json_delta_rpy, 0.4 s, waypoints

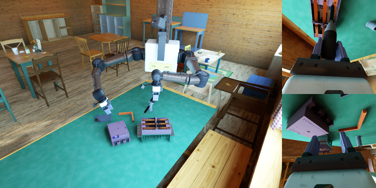R 487 -378 150, 4 47 -88, -98 -14 -12, 60. L 514 7 349, 8 0 -100, -98 -17 -8, 37. Base. Camera 1560 101 1024, -84 -16 -53, -19 98 0

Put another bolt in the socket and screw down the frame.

{"right": {"position": {"x": 14.0, "y": 109.3, "z": 97.1}, "rotation": {"roll": 28.4, "pitch": -3.8, "yaw": -0.6}}, "left": {"position": {"x": -11.8, "y": -135.2, "z": -70.9}, "rotation": {"roll": -0.9, "pitch": -7.9, "yaw": -5.8}, "grip": 0.01}, "base": {"forward": 0.0, "left": -0.1, "turn_left": 0.0}}
